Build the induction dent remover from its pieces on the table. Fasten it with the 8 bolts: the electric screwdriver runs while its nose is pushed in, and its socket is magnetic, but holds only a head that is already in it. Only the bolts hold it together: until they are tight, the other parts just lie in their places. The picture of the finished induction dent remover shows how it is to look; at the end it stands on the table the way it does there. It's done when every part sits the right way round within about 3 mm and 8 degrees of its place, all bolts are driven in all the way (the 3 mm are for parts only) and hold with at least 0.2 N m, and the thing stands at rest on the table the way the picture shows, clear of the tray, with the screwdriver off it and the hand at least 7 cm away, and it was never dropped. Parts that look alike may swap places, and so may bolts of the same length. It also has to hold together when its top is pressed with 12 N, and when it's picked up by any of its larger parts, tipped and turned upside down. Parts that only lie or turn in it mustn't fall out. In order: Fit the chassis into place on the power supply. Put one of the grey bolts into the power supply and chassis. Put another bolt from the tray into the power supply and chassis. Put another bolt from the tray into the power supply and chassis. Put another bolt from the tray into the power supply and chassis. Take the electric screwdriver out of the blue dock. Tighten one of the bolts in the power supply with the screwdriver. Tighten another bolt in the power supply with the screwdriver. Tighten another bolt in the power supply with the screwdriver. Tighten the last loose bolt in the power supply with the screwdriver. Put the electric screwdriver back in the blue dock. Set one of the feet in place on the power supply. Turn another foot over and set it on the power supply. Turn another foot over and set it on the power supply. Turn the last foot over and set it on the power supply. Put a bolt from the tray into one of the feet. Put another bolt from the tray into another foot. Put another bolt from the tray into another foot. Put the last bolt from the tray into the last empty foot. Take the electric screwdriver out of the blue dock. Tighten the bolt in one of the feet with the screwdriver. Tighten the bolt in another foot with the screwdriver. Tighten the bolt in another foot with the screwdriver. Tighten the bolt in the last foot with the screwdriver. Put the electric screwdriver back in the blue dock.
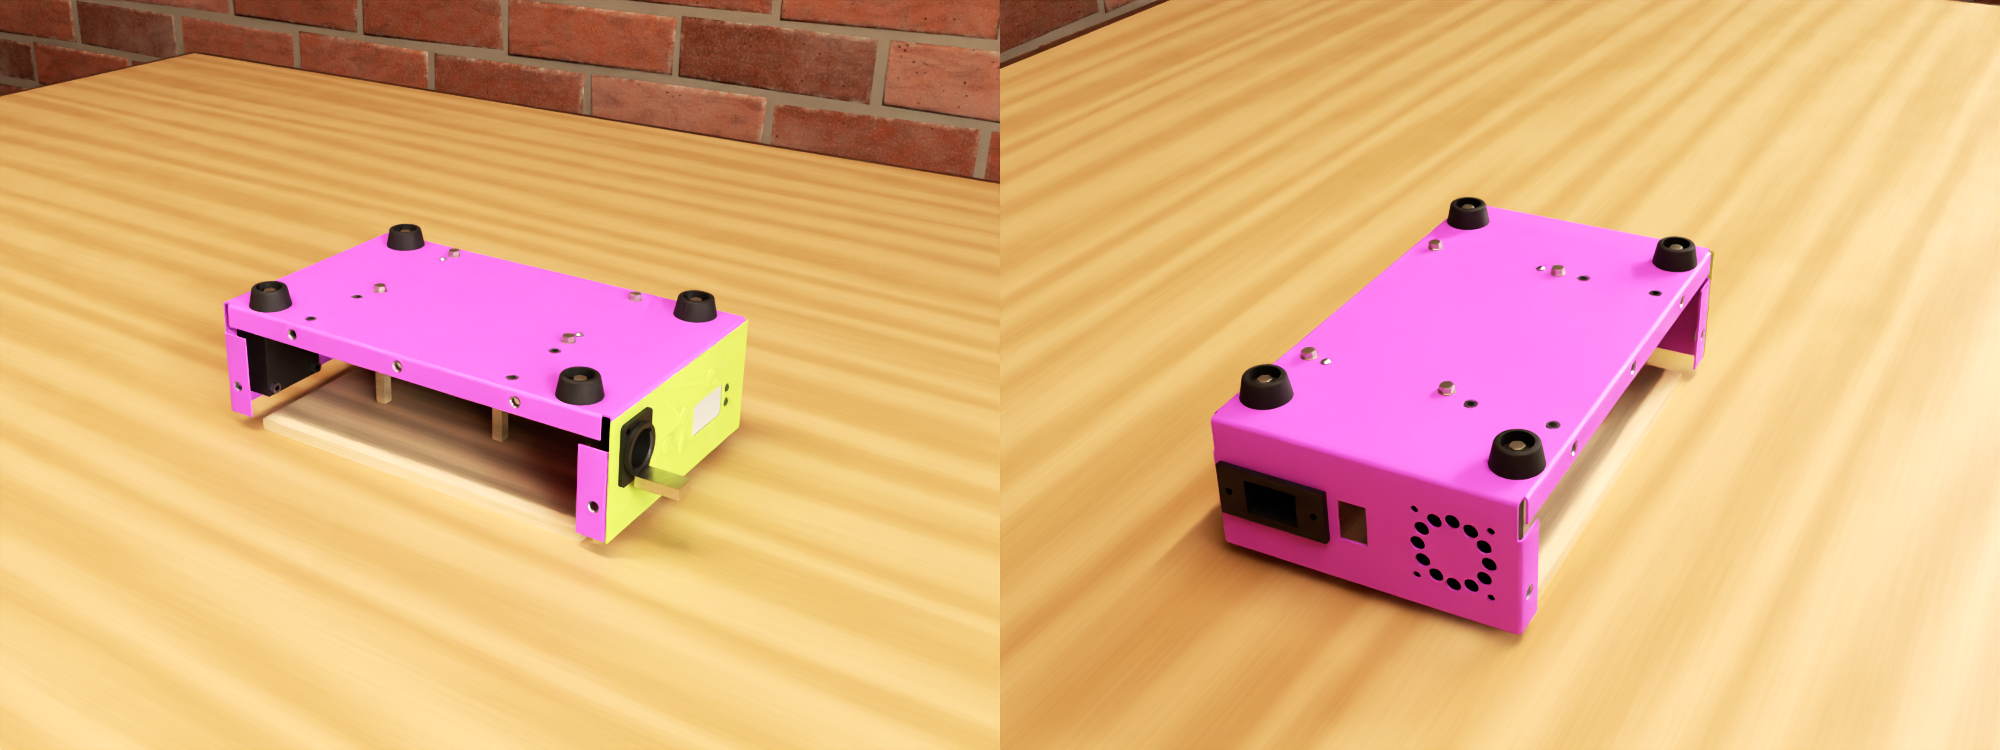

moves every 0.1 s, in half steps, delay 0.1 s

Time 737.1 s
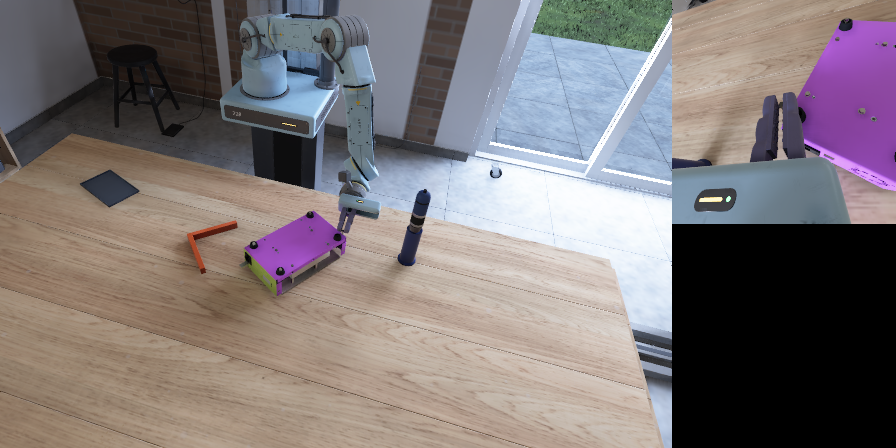C543 R515683437475524406403500526006e511596515

R490504502
R492504503
R493508502
R496510501
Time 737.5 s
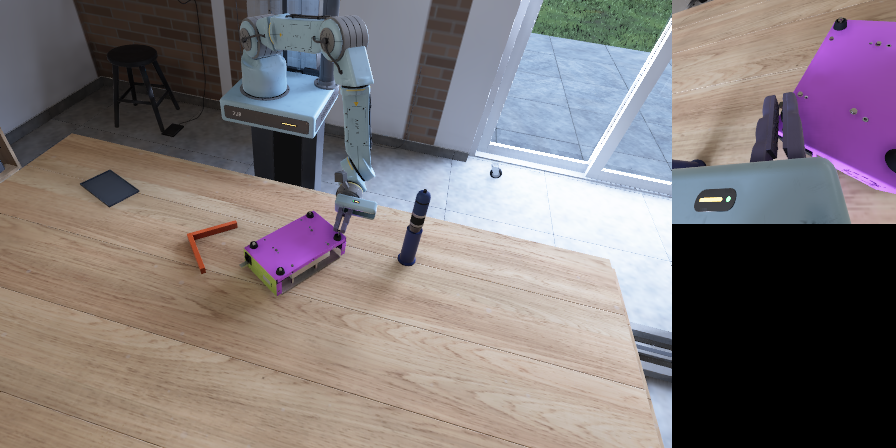C543 R513683437475524406403500526006e510596515

R496510501
R499506501
R500504500
hold
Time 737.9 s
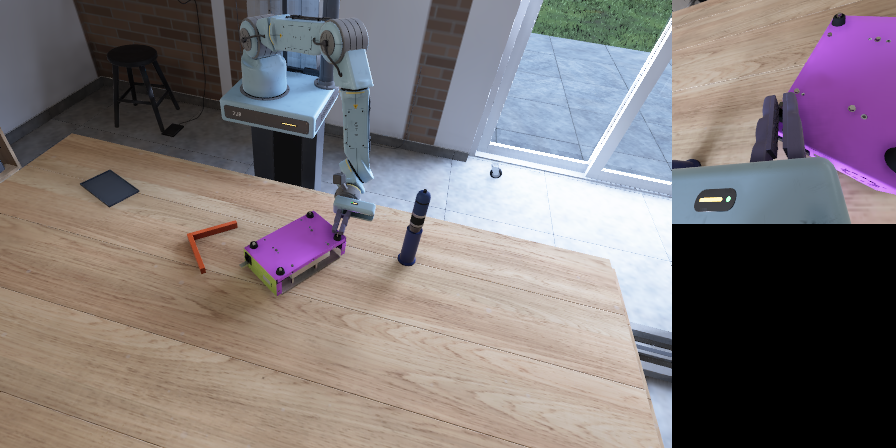C543 R513685437475524406403500526006e510598514

R500502500
R500502500
R500504500
R500504500
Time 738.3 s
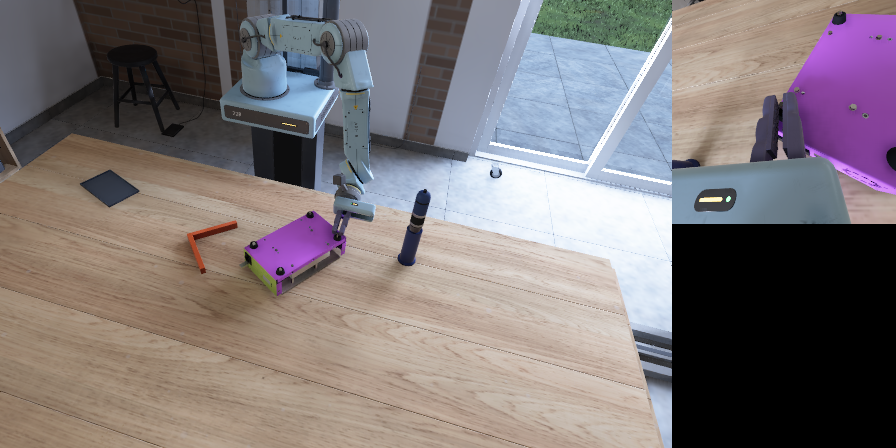C543 R513686437475524406404500526006e511598514

hold
R500504500
R500502500
hold
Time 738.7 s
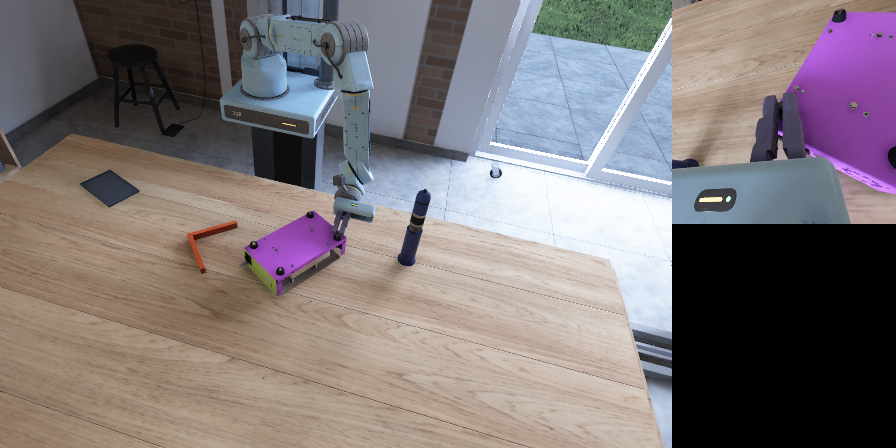C543 R513687437475524406403500526006e511599514

hold
R499502499
hold
R500504500
hold
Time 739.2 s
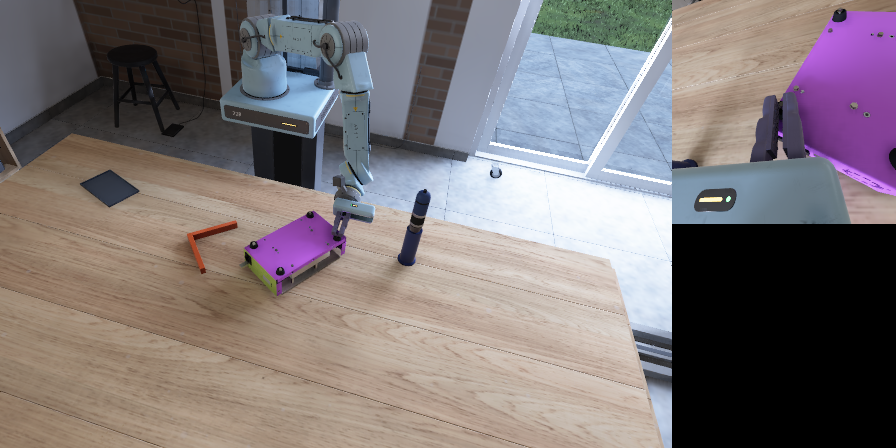C543 R512687437475524406404500526006e511599514

hold
R500506500500500500500
hold
R500500500
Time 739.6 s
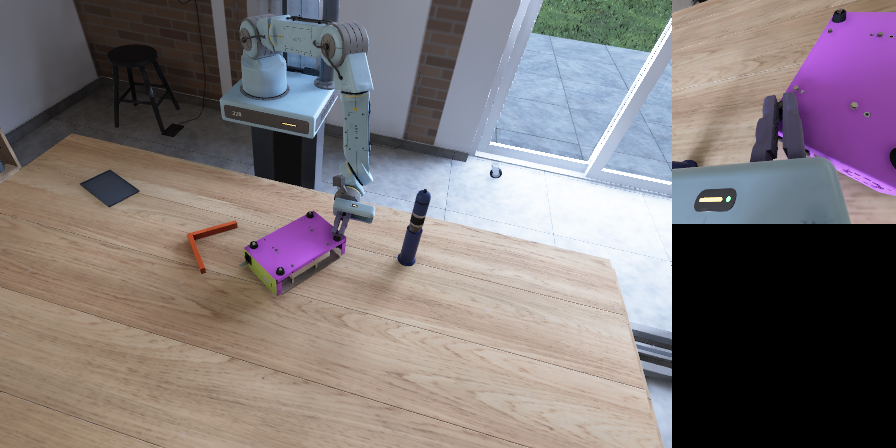C543 R512687437474523406404500526006e511600514

hold
hold
hold
hold
hold
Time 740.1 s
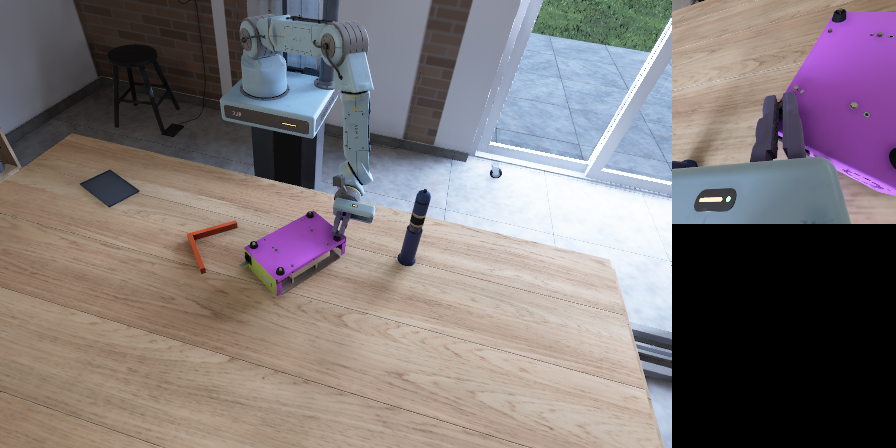C543 R512687437475524406404500526006e511599514

hold
R500500500500500500514
R500500500499500501503
R500498500496500501500
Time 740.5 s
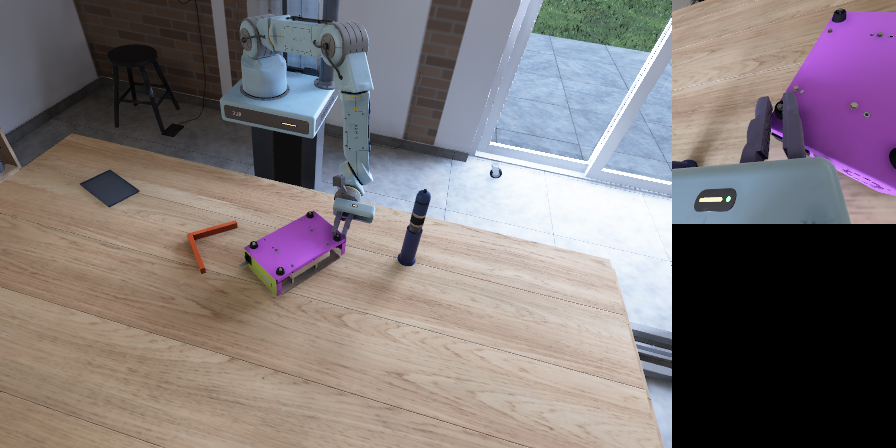C543 R512687437474524406404500526014e511600514

hold
hold
hold
R500500500500500500492
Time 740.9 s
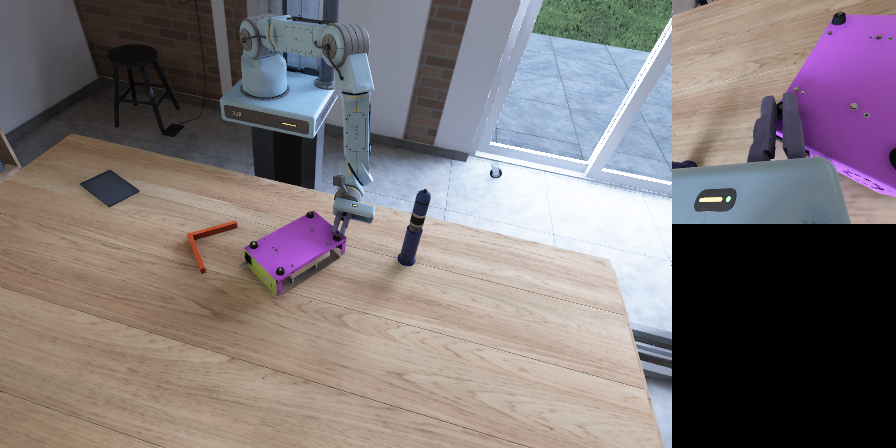C543 R512686437474522406404500526008e512600514

hold
hold
hold
hold
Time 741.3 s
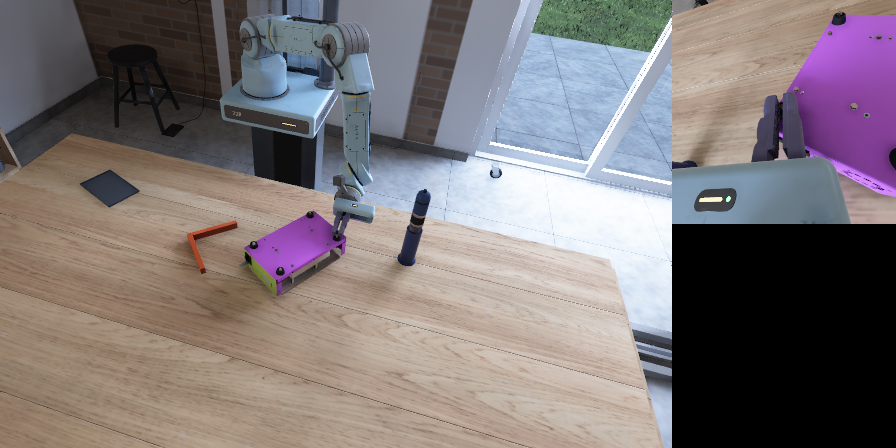C543 R512686437474522406404500526005e512600514

R501502501
R503504500
hold
hold
hold
